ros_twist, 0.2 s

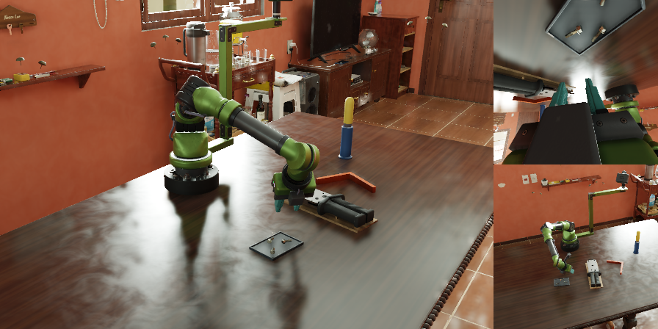R 403 -98 80, -41 43 -81, -71 -71 -2, 37. Camera 1021 -1156 658, -54 76 -36, 82 58 1

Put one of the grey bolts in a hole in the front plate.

twist: {linear: {x: 0.017, y: -0.025, z: -0.014}, angular: {x: 0.07, y: 0.09, z: -0.69}}
gripper: {position: 0.032}
